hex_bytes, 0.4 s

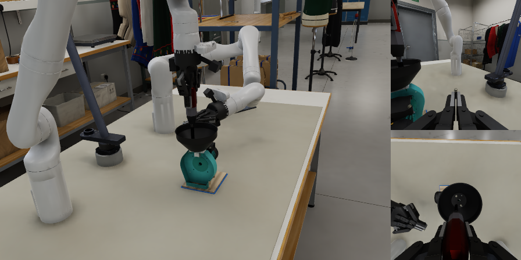R -32 305 953, 0 100 0, -40 0 -91, 30. L -46 448 1109, -82 12 -56, -57 0 82, 2. Camera 605, -2 39 92, 100 6 0

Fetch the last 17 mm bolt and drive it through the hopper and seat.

7FD805834800800800FFB800800800800800800FFF
